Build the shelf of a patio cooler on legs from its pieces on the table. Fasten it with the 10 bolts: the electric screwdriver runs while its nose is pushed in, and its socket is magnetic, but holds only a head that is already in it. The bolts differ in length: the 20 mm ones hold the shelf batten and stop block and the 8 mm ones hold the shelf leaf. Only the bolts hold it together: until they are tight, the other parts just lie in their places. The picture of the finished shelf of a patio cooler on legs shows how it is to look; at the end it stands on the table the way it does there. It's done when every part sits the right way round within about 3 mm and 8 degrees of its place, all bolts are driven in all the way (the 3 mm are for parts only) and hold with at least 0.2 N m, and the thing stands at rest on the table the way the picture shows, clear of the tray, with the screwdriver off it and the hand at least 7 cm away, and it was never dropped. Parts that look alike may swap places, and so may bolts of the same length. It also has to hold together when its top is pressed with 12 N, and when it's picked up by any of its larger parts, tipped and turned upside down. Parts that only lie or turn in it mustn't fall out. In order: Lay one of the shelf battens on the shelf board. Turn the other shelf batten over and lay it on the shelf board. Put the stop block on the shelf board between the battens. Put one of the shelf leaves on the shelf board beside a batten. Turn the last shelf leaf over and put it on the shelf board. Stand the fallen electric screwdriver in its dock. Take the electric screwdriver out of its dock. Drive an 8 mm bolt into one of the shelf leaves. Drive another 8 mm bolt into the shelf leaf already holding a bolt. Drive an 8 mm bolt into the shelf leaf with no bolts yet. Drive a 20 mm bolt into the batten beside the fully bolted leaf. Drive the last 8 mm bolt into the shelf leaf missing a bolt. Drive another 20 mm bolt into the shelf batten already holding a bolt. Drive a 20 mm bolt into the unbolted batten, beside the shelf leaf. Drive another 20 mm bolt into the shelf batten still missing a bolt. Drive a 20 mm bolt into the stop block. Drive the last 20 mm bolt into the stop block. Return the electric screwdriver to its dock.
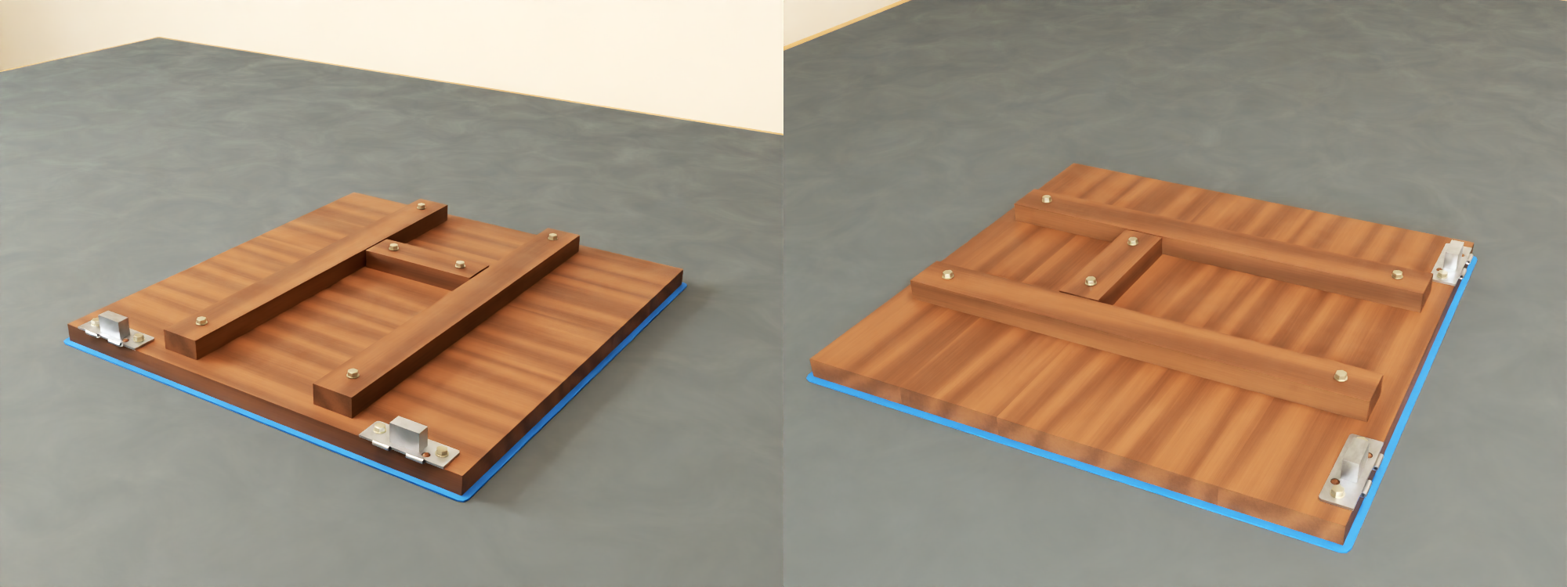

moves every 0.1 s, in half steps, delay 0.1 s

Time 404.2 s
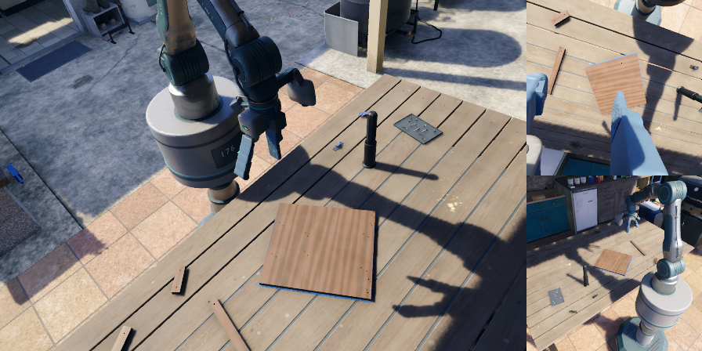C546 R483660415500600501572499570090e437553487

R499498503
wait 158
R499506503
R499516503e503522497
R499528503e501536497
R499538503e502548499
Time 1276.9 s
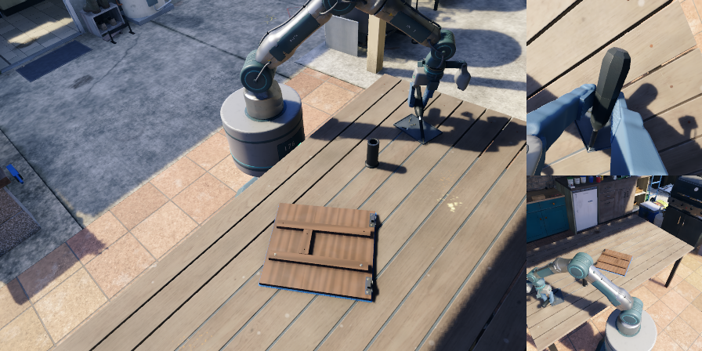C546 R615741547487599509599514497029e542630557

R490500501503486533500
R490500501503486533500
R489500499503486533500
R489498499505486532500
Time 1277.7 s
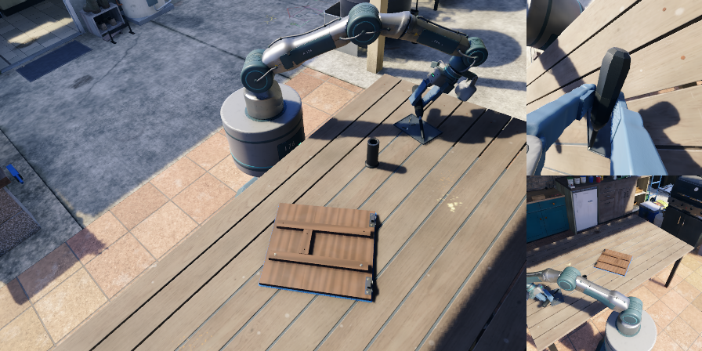C546 R612742547441581506581557515029e560660558

hold
hold
hold
hold
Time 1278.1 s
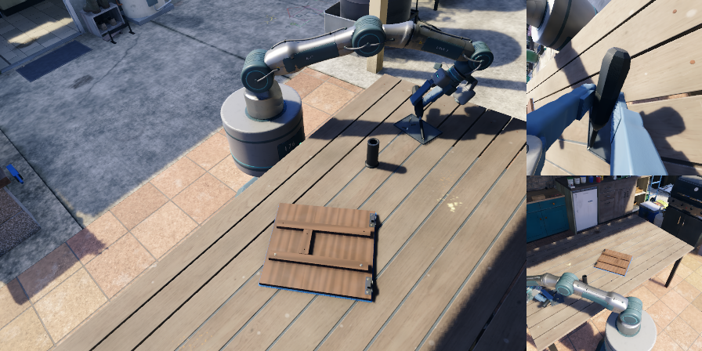C546 R612742547433574504574565519029e563668558

hold
hold
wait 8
R497496499501500496500
R499496498499506484500
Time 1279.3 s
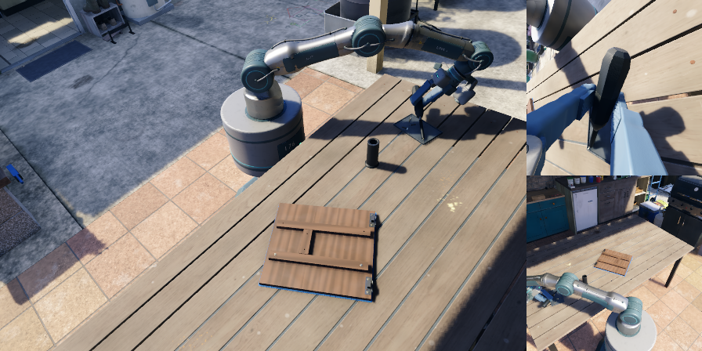C546 R612742547433575504574565519029e563668558

R503496497499512471500
R503494497498514463500
R503494497496514463500
R503494497496514463500
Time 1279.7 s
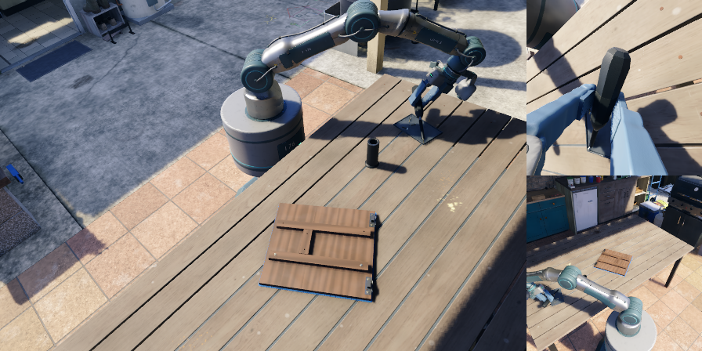C546 R613742547450586508586549512029e558654557

R505494496496516463500
R505492496498516463500
R505492496498514463500
R505492496496514463500
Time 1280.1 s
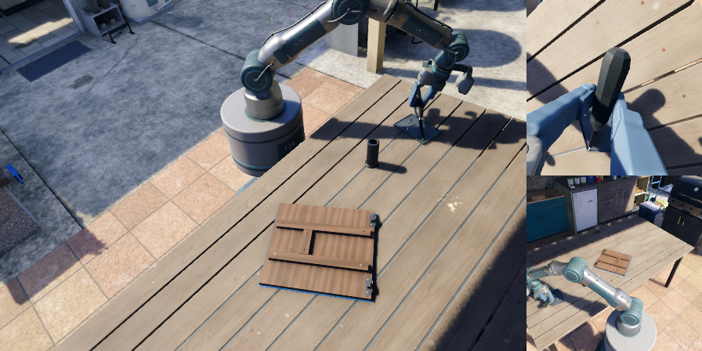C546 R614742547475596509597525502029e548637557

R505492496496516463500
R503490497497516465500
R503490497497514465500
R503490497496514463500
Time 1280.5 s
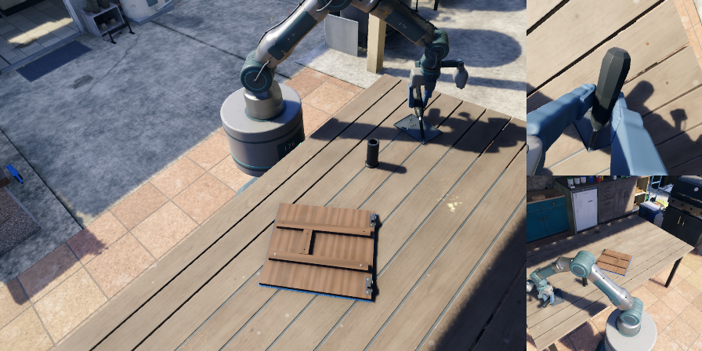C546 R615741546501600508600500491029e538625558

R501488496498516463500
R501490496499516465500
R501490496499514465500
R499490498499514465500
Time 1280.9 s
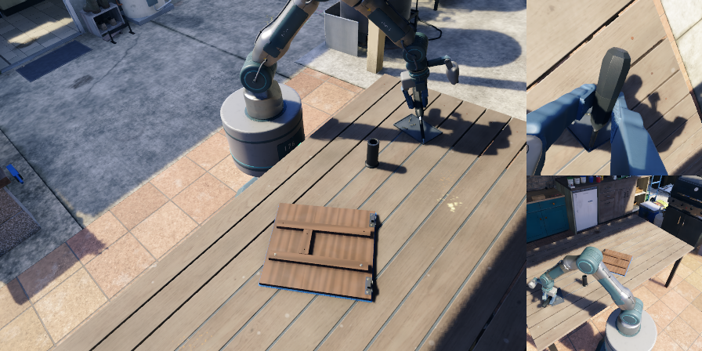C546 R617740546527596505595474481029e529617559

R499490496497514467500
R497492497497510480500
hold
hold
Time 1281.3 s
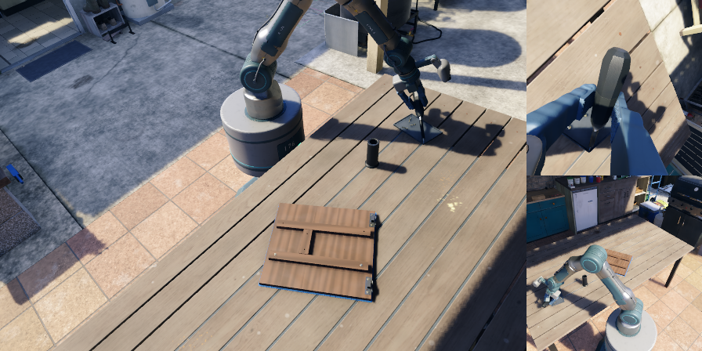C546 R617739545545589500587457475029e523613560

hold
hold
hold
hold
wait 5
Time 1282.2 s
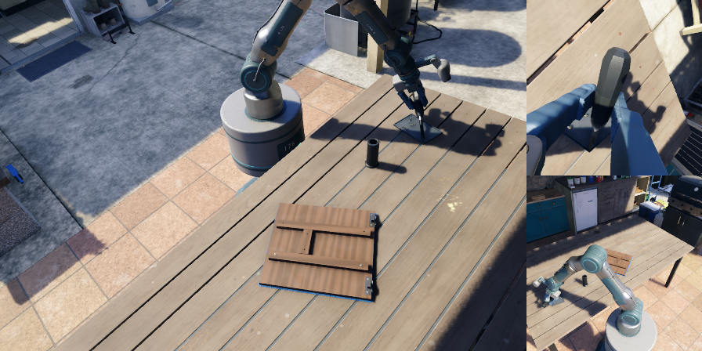C546 R617739545545590500587457475029e523613560

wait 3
R497498499501498504500
R496500499504494518500
R496502499504490530500
R493504498503486535500
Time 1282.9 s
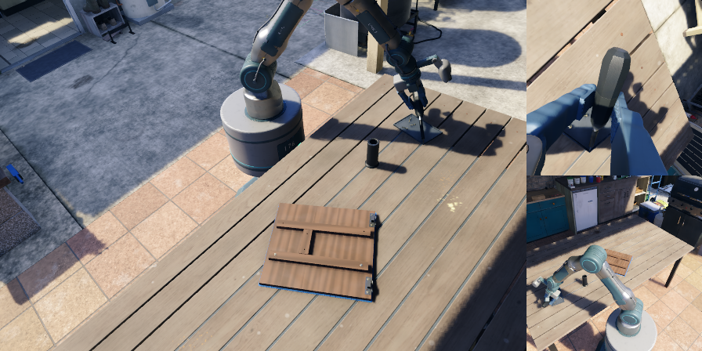C546 R617739546540592502589462477029e524613560

R493504498503484535500
R492502501503484535500
R492502501503484535500
R491502499503484535500
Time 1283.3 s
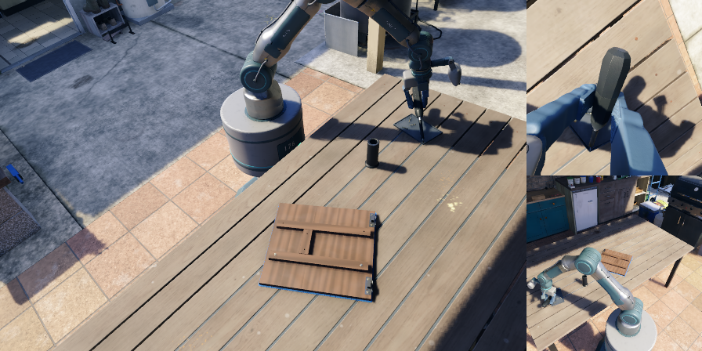C546 R616740546514599507598487485029e532619558

R491502499503486535500
R491502499503486535500
R491502499503484535500
R491502499505484534500
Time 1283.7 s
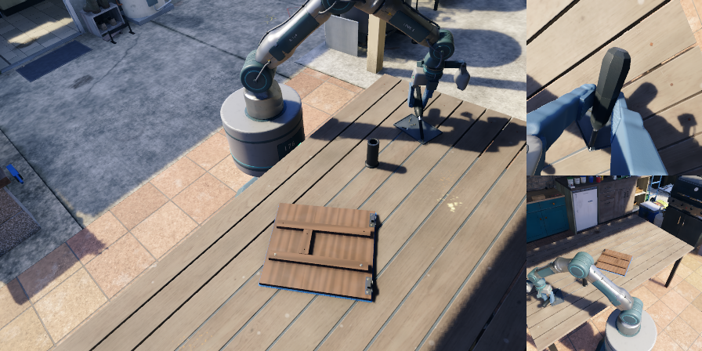C546 R615741546488599509599513495029e541629557

R491502499505484534500
R489502499503486535500
R489502499503484535500
R489502499503484535500
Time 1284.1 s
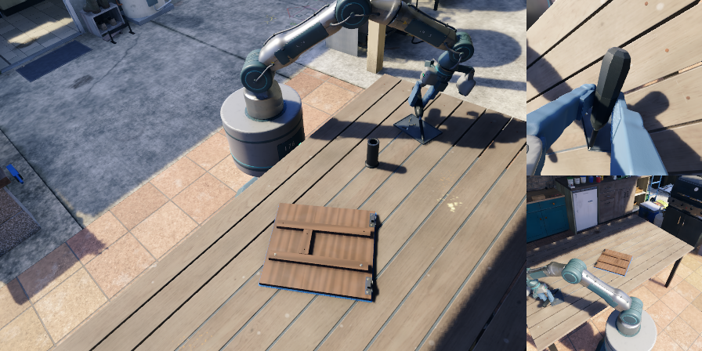C546 R613742547462592509593537506029e552643557

R489500499506484536500
R489500499506484536500
R491500499504488530500
R493500498501492516500
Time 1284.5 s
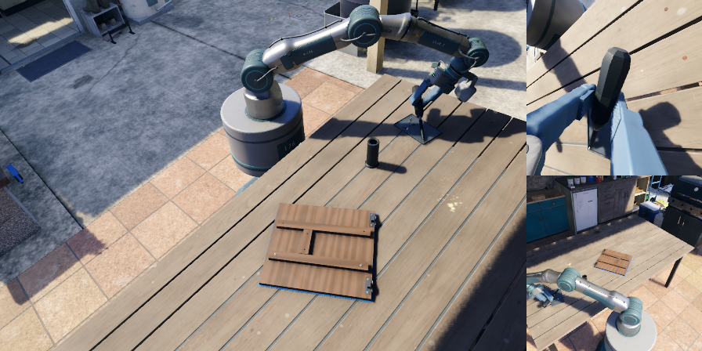C546 R612742547439579506579559516029e561662558

hold
hold
hold
R497498497502500499500
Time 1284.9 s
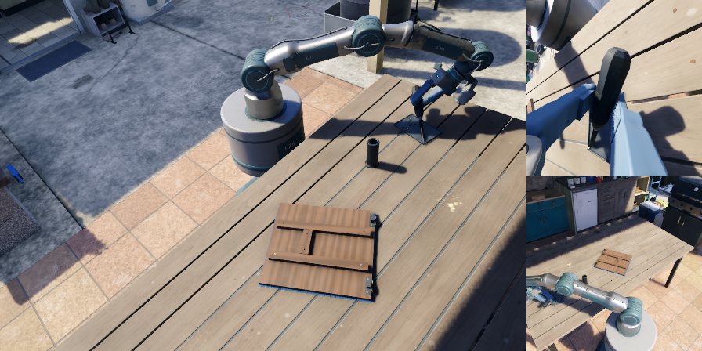C546 R612742547433575504574565519029e563668558

hold
hold
hold
hold
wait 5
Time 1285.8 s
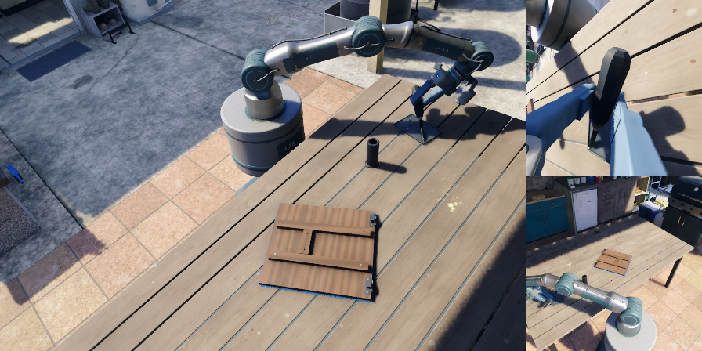C546 R612742547433574504574565519029e563669558

R497498497501500497500
R499498498500504487500
R503496497499510473500
R503494497499512465500
R505494496498514463500
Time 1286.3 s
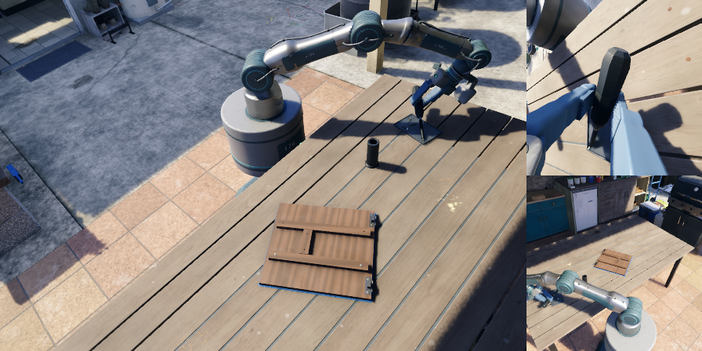C546 R612742547440580506580558516029e561661558

R506494498496514463500
R505494496496514463500
R503494497496514463500
R503494497496514463500
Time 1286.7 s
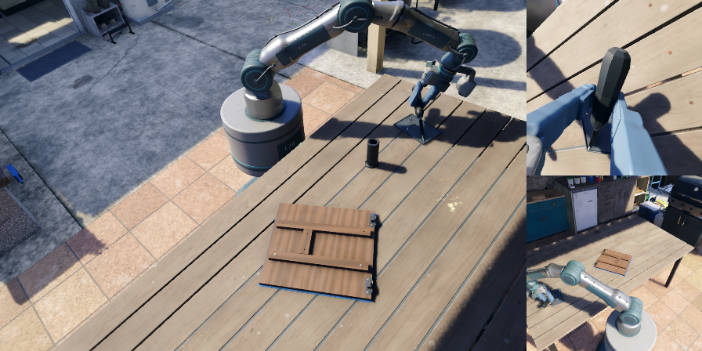C546 R614742547464593509593536506029e552642557

R503492497498516463500
R503492497498516463500
R503492495497516465500
R503492495497514465500
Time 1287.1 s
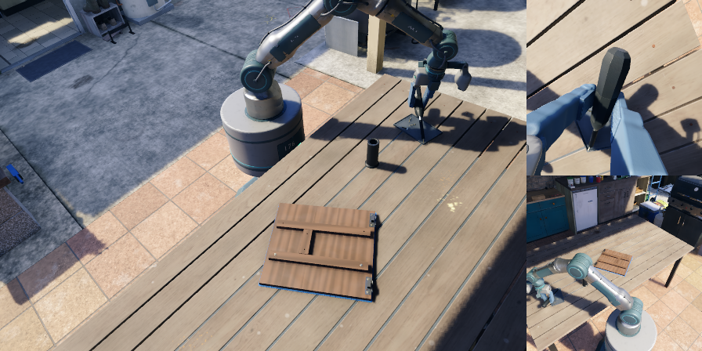C546 R615741547490599509599510495029e541628557

R503490495499514465500
R501490496498516463500
R501490497496516463500
R499490498497516465500
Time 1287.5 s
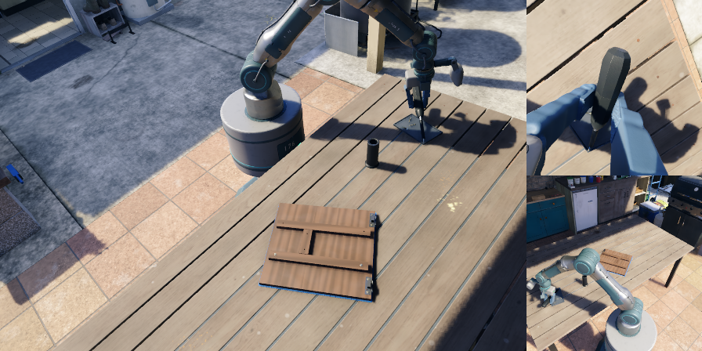C546 R616740546517598507598484485029e531619558

R499490498499514465500
R499488498499514466500
R499492496499510477500
R497494497
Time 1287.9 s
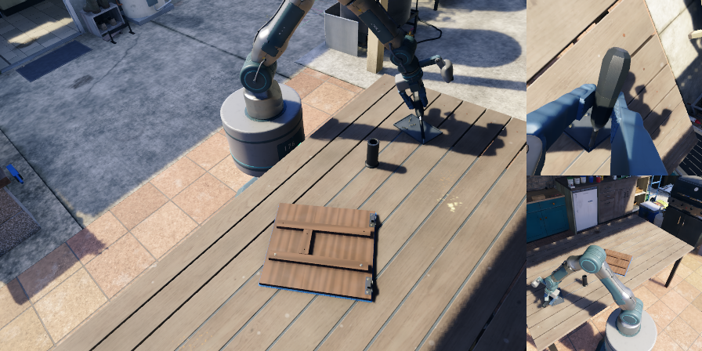C546 R617739546541591501589460476029e524613560

hold
hold
hold
hold
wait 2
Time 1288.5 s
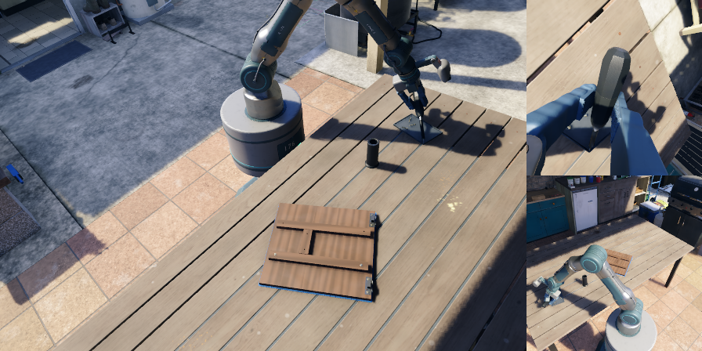C546 R617739545545589500587457475029e523613560

hold
hold
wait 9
R496502501495500504500
R497510505490498508500
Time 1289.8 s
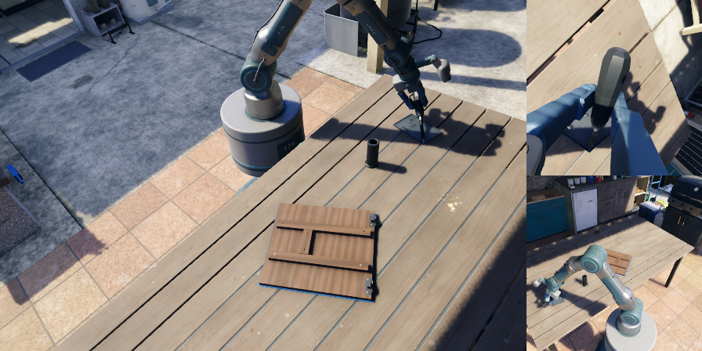C546 R617739545544590500587457475029e523613560

R498514507486498509500
R497514505486498509500
R498506507489498506500
R499496511
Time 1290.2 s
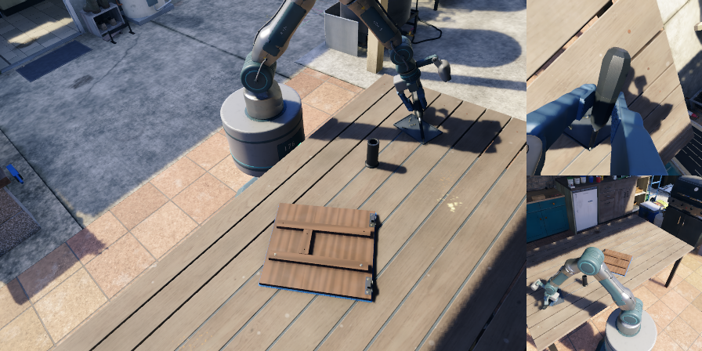C546 R617743546538592492590461480029e526614562

R498486513
R498480511
R500474506503502503500
R503470501508504506500
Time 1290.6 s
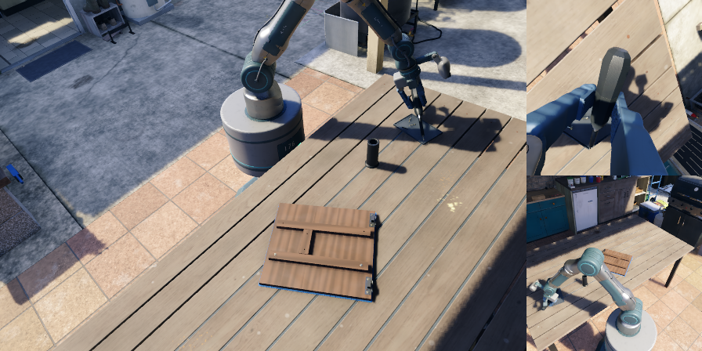C546 R617741549538592491590461481029e526614564

R505466496515506508500
R506466494522508509500
R507464489527510512500
R508462487532510512500
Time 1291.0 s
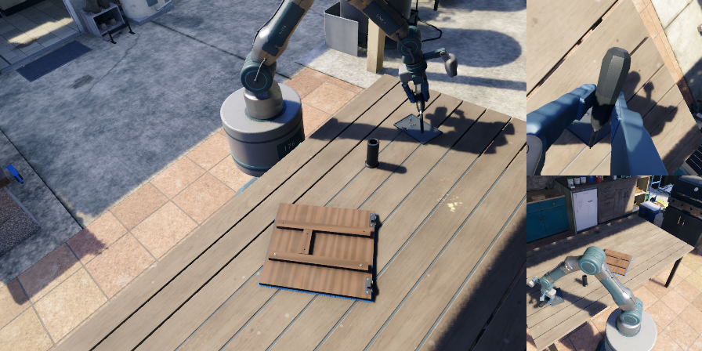C546 R619734548532595501591470472029e525613562

R508460485535508509500
R507460483535508509500
R504462480536508507500
R504462480535508505500
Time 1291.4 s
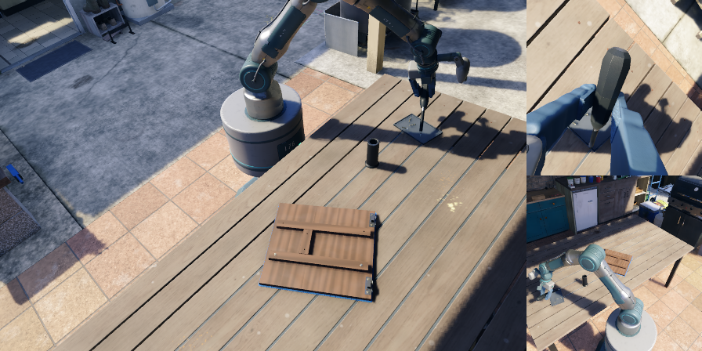C546 R621727545525594523591486460029e526616555

R500464477533506504500
R497468478530504502500
R495474480523502500500
R495480487516502499500
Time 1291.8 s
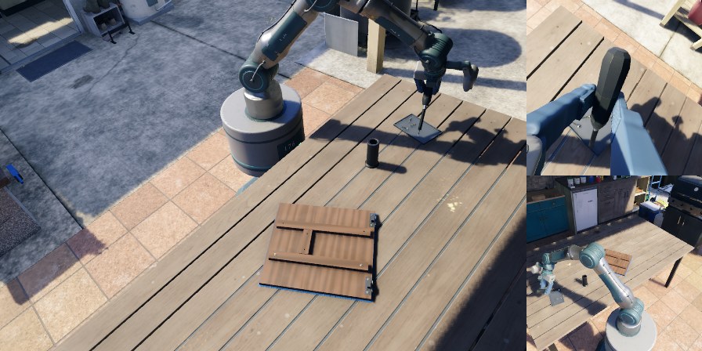C546 R622720540524587543589498454029e528619547

R498488494510502499500
hold
hold
hold
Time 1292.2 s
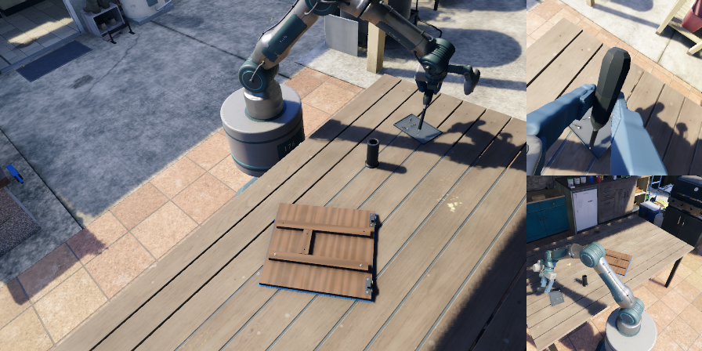C546 R622719539525584548589500454029e528620544

R496496499
hold
hold
hold
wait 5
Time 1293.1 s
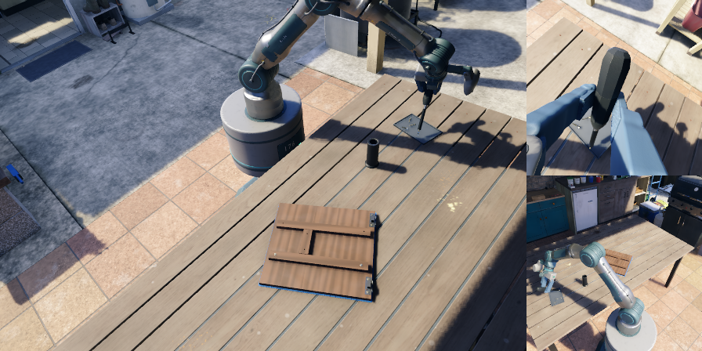C546 R621719539525584548589500454029e528620544

hold
hold
hold
hold
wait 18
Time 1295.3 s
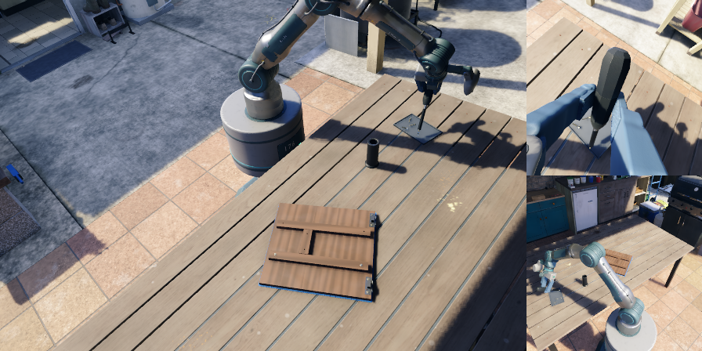C546 R621719539525584548589500454029e528620544

hold
hold
hold
hold
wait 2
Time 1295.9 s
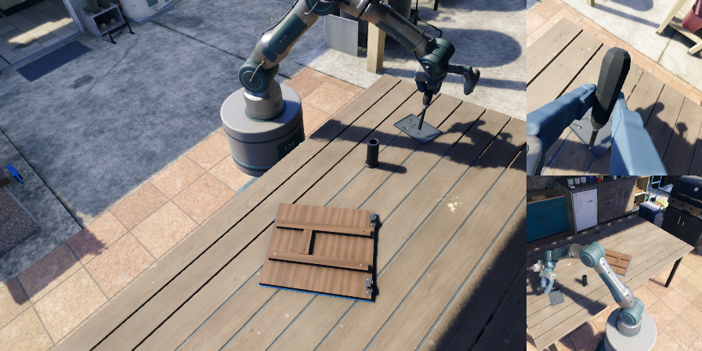C546 R621719539525584548589500454029e528620544

hold
hold
hold
hold
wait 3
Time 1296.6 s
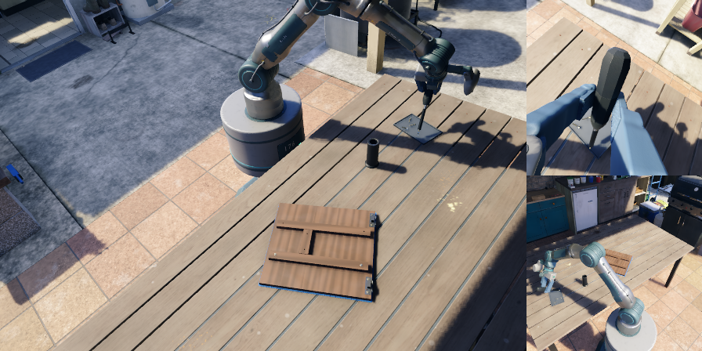C546 R621719539525584548589500454029e528620544

hold
hold
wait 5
R497494499
R494480494
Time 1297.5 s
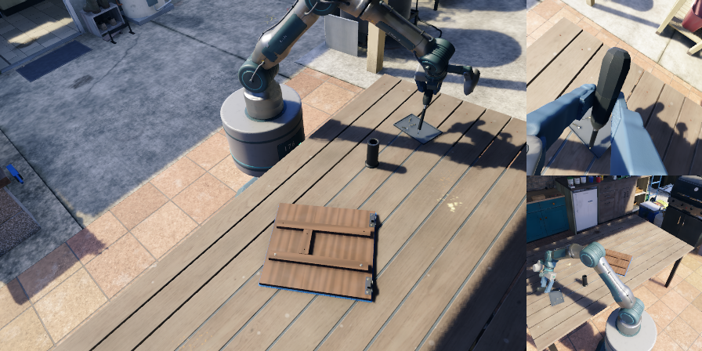C546 R621719539525584548589500454029e528620544

R486460484500502500500
R473450463504506499500
R461456441507510496500
R451468426511514494500
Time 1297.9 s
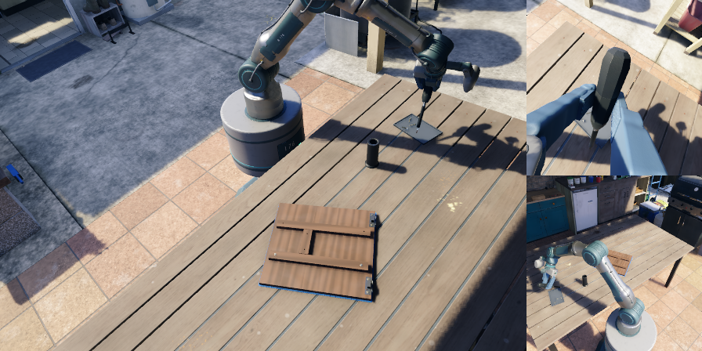C546 R618712534527583549587500451029e525618543

R446476417513518494500
R443482412512518492500
R442484410512518492500
R442486410512520492500
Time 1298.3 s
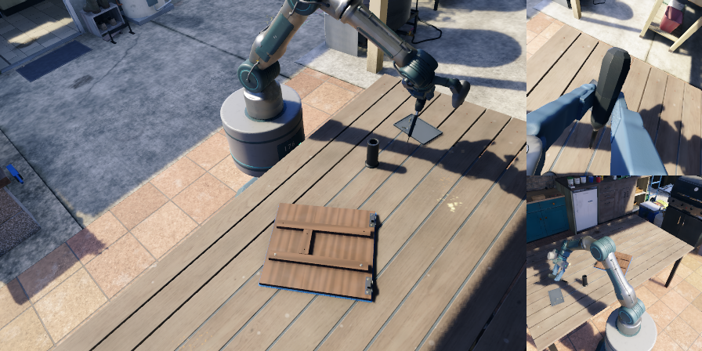C546 R607708516538577552580500441029e516615536

R442486410510520492500
R442486410509518490500
R444484411509518490500
R446486411511518490500
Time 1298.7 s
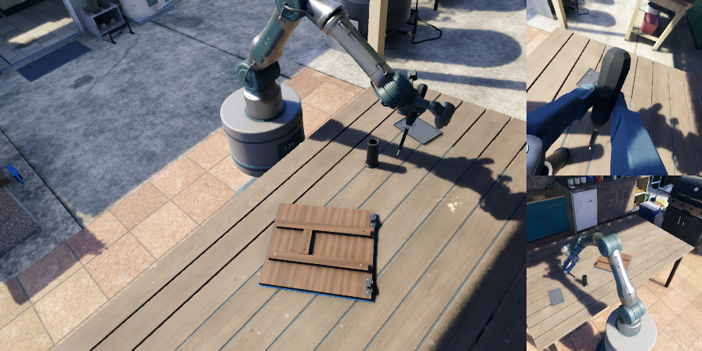C546 R596706497551569551571500430029e508615528

R446488411509520490500
R446490411509520489500
R445488413509520489500
R443490414509518489500
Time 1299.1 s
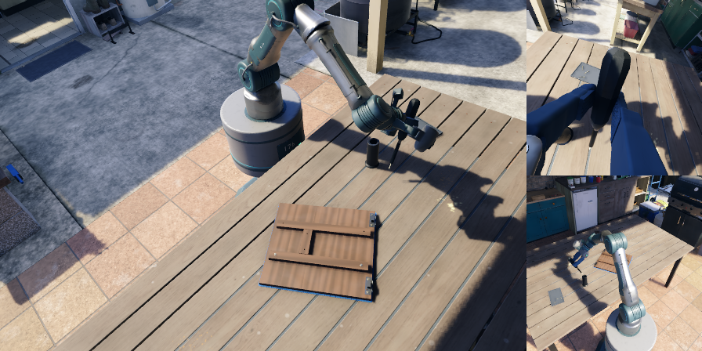C546 R585703478563561548561500420029e501617519

R441494414507518489500
R441496412507520489500
R443496414508520487500
R445492413506520487500
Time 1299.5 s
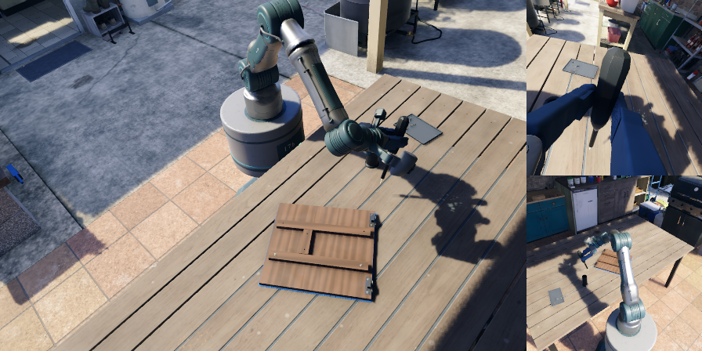C546 R573703459574553542549500413029e494620510

R445492413506520487500
R447490412506520485500
R447494412506520485500
R446496411504520486500
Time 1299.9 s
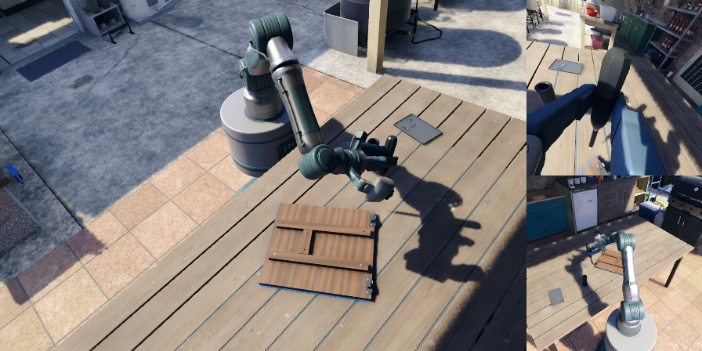C546 R561702440584543533536500407029e486627501

R446496411504520486500
R450496416504518486500
R455496424502516489500
R466496442501514491500
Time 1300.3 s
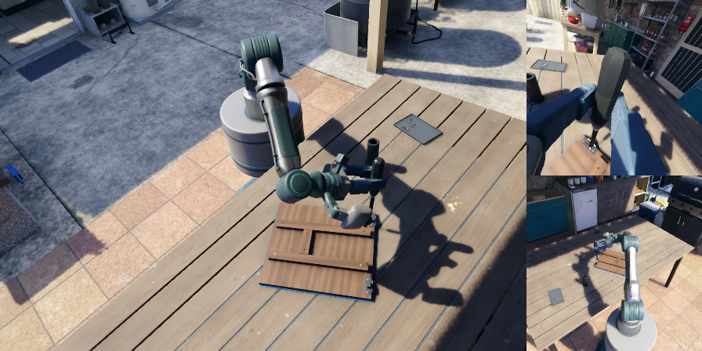C546 R550702421591533523524500403029e479635492

R474496460502510493500
R487496481501506496500
hold
R501496504
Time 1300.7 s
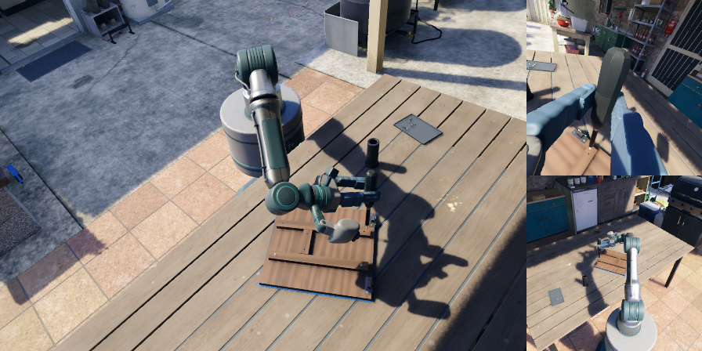C546 R546702413594529517518500402029e475640487

hold
hold
hold
hold
hold
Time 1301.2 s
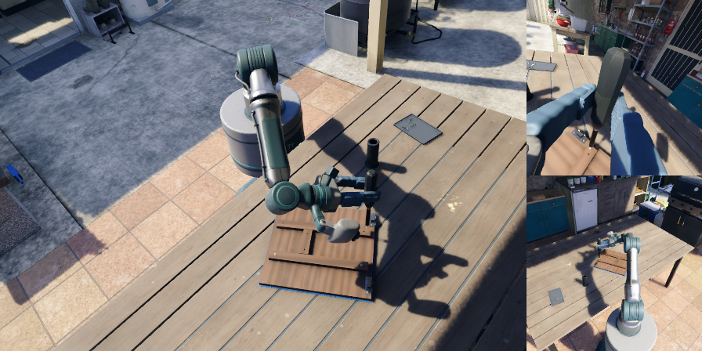C546 R546702413594529517518500402029e475640488

hold
hold
hold
hold
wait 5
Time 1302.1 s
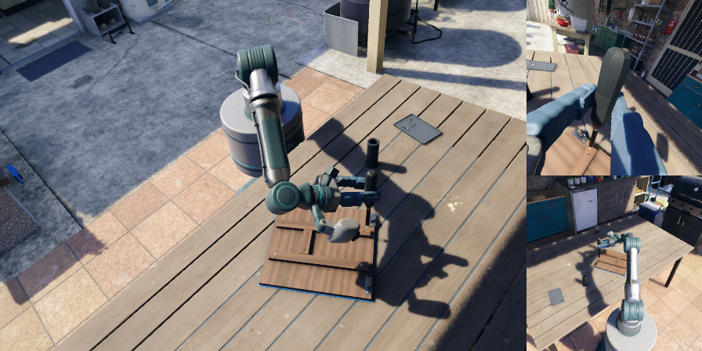C546 R546702413594529517518500402029e475640488

hold
R497496503
R494498502
R492500501
R490502501
R490502501
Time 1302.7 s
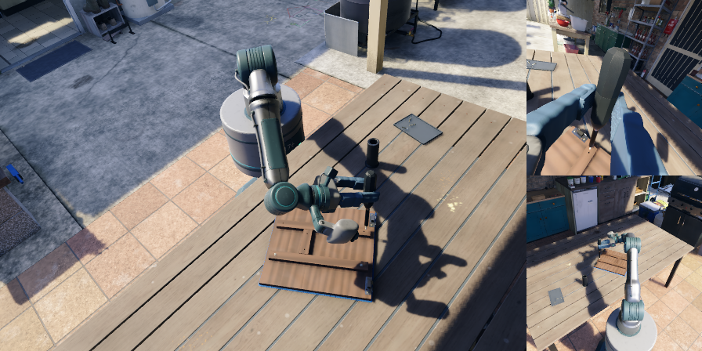C546 R545702413594529517518500402029e475641487

R492502503
R496502501
R499502503
R499502503
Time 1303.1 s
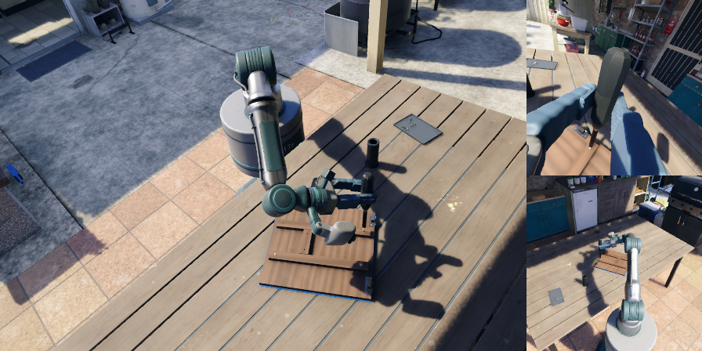C546 R543704413594529517518500402029e474641487

R499502504
R501502504
R501496502
hold
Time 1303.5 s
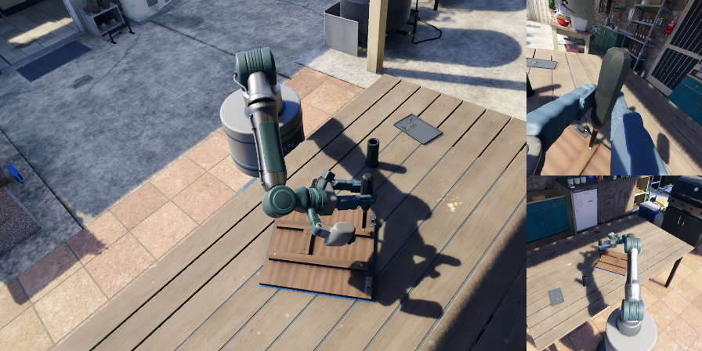C546 R543704413594529517518500402029e474642486

hold
hold
hold
hold
